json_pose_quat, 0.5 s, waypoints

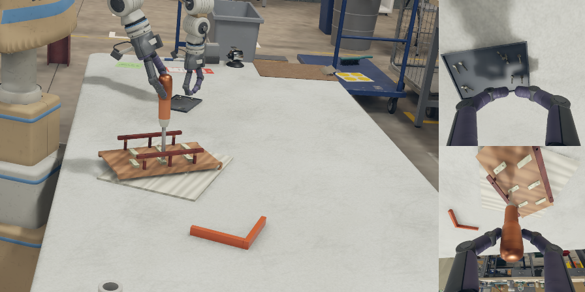R 501 -178 221, 45 8 -89, -14 99 1, 29, tips 0 -24 145, 0 22 146. L 404 419 30, 1 7 -100, 17 98 7, 8, tips 0 13 130, 0 -12 130. Base. Camera 1027 -1787 739, -21 91 -36, 96 26 9
{"right": {"position": [0.501, -0.178, 0.221], "rotation": [0.233, -0.069, 0.970, 0.023], "gripper": 0.029, "thumb": [0.000, -0.024, 0.145], "index": [0.000, 0.022, 0.146]}, "left": {"position": [0.404, 0.419, 0.030], "rotation": [0.003, 0.084, 0.996, 0.034], "gripper": 0.008, "thumb": [0.000, 0.013, 0.130], "index": [0.000, -0.012, 0.130]}, "base": [0.000, 0.000, 0.000]}

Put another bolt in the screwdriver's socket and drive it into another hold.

{"right": {"position": [0.500, -0.178, 0.216], "rotation": [0.231, -0.068, 0.970, 0.023], "gripper": 0.014, "thumb": [0.000, 0.000, 0.135], "index": [0.000, -0.011, 0.130]}, "left": {"gripper": 0.009, "index": [0.000, -0.012, 0.131]}}
